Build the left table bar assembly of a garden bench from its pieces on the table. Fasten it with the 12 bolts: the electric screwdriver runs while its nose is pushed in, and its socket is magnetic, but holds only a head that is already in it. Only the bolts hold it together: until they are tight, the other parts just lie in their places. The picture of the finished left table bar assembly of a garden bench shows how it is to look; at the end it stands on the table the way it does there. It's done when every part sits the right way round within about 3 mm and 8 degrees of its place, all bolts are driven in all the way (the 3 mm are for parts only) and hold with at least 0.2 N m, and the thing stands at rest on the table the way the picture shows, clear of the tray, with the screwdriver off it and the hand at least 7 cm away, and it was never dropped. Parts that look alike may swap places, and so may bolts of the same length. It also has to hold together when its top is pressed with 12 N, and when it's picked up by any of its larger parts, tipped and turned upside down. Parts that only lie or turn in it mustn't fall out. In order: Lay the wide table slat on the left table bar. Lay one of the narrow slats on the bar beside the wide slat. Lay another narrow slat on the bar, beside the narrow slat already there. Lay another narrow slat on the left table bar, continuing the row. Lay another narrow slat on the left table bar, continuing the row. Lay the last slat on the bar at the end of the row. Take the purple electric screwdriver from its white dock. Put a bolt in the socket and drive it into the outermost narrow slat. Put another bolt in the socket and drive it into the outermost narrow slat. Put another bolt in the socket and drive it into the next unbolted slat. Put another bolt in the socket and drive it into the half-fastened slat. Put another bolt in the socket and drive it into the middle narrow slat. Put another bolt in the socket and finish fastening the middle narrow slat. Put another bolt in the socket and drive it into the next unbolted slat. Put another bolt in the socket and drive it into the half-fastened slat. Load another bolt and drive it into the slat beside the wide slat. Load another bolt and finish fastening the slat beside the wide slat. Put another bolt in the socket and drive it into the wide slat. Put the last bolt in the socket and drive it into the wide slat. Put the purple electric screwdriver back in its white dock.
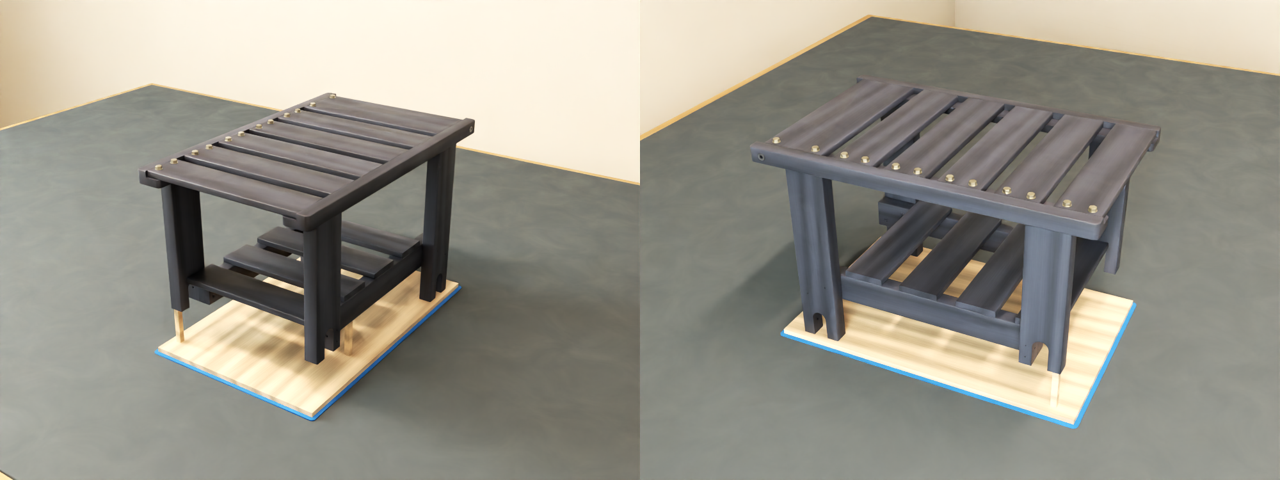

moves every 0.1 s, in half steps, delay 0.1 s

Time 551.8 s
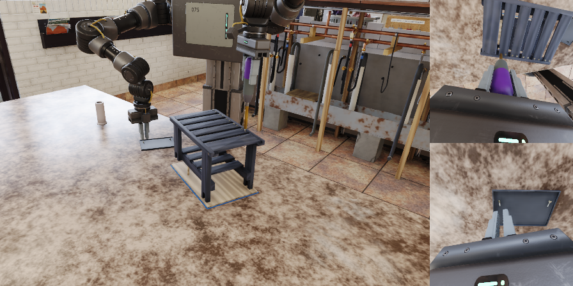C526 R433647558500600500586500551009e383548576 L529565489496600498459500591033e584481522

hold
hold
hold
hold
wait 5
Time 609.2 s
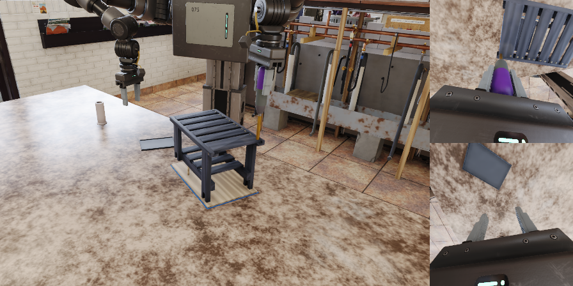C526 R420611568500600500449500414059e373507586 L537568474497600498459501591033e582484519

L502514500
hold
hold
hold
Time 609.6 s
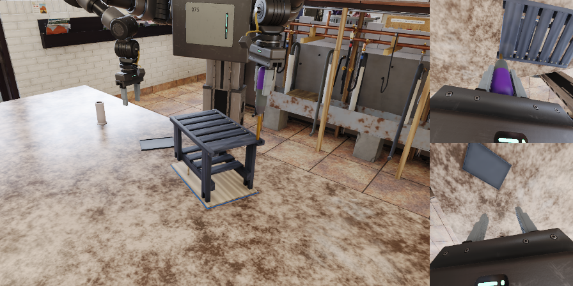C526 R420611568500600500449500414059e373507586 L537568474496600498459501591033e582485519

L500514498
L500512500
hold
hold
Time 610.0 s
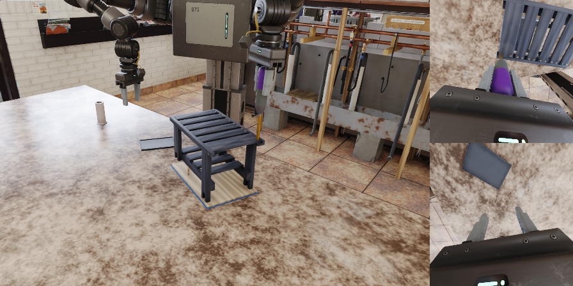C526 R420611568500600500449500414059e373507586 L537568474497600498459501591033e582485519

hold
hold
hold
hold
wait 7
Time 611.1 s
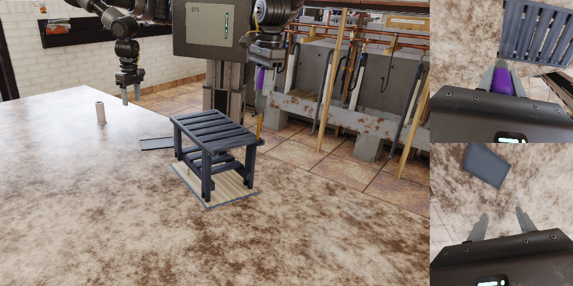C526 R420611568500600500449500414059e373507586 L537568474497600498459501591033e582485519

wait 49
L502506500
L502500500
L502488500
L502478500
L496470502
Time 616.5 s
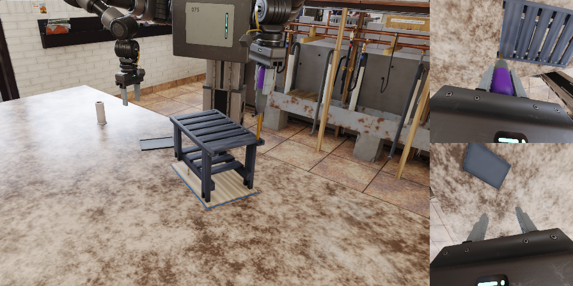C526 R420611568500600500449500414059e373507586 L537566474496600498459500591033e582484520

L490460506
L466456518
L440452527e462466512
L412454537
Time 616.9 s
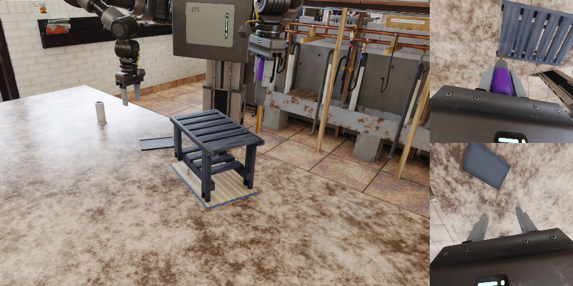C526 R420611568499600500449500414059e373507586 L534559476496600498459500591033e578479522

L400462543
L394474547
L394482547
L396492545
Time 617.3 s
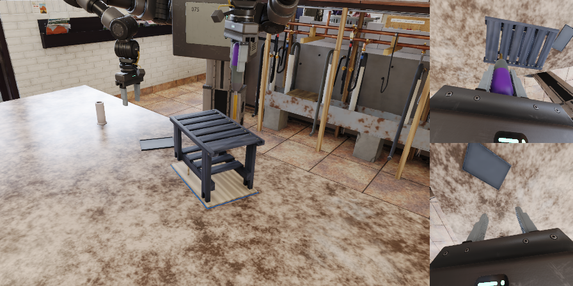C526 R420611568500600500449500414059e373507586 L514553484497600498459500591033e565475523

L396498545
L396504545
L394508543
L392510545
